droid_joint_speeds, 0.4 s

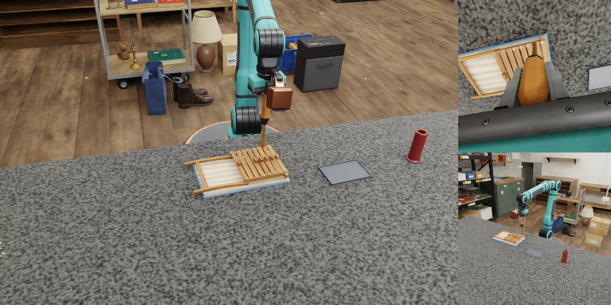R joints 28 -15 116 0 79 -12, 449 -203 183, 0 0 -100, 27 96 0, 31. Base. Camera 1378 -928 855, -69 43 -58, 53 85 0

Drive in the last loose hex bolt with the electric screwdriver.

[0.00, 0.00, -0.04, 0.00, 0.05, 0.00, 1.00, 0.000, 0.000, 0.000]
